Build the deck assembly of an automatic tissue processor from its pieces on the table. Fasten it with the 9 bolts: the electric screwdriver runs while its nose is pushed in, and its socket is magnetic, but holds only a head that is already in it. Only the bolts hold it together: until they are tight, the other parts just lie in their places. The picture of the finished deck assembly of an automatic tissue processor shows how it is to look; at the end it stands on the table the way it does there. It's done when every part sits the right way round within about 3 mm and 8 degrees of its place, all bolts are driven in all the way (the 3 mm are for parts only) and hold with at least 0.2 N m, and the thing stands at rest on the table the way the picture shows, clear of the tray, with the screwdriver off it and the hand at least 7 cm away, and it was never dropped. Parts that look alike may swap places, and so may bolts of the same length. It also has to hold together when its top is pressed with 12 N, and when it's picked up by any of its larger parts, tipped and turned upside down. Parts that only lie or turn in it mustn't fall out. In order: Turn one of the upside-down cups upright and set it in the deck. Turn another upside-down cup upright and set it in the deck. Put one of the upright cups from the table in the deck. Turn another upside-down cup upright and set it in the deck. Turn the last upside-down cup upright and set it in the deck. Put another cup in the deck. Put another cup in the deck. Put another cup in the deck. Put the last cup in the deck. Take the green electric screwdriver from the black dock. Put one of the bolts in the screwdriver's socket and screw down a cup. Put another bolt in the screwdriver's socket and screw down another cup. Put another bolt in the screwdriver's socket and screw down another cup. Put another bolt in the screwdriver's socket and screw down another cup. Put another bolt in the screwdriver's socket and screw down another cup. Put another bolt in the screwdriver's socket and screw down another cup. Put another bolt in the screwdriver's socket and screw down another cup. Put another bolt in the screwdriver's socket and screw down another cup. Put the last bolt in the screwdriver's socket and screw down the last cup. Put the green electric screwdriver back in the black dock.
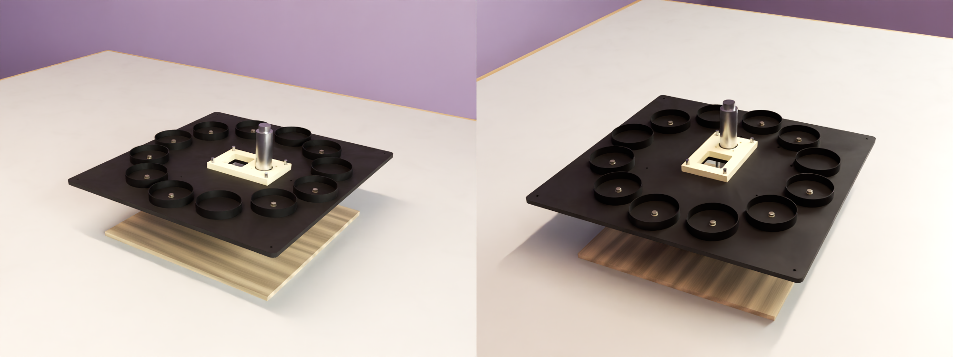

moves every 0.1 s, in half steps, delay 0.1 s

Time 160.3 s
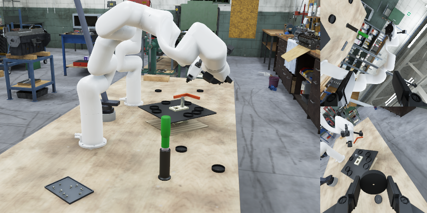C517 R555565564519544588580545460051e459519571 L544578651479500402549413490072e477512736

R481516613527500494500
R477518610528500496500
R479520609528500496500
R479520609527500494500
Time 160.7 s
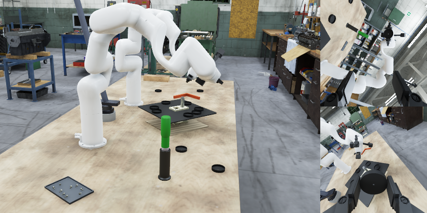C517 R552568584520527594582548468051e453515575 L544578651479500402549413490072e477512736

R480522611525500494500
R477520610522500495500
R476518610518500497500
R477520608516502497500
